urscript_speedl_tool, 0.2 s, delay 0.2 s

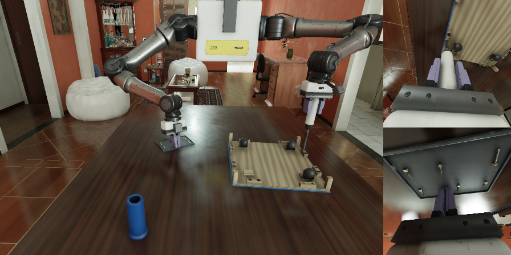R -63 447 881, 11 97 -19, 87 0 50, 2. L 453 272 828, -1 100 -3, -100 -1 1, 30. Base. Camera 466, 0 39 92, 100 -1 0

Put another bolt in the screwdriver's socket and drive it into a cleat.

speedl(in_tool([-0.016, 0.004, -0.046, 0.00, 0.00, 0.00]), a=5) # right
rq_move(255) # right
speedl(in_tool([-0.002, 0.001, 0.008, 0.00, 0.00, 0.00]), a=5) # left
rq_move(252) # left
set_base([0.000, 0.000, 0.00])
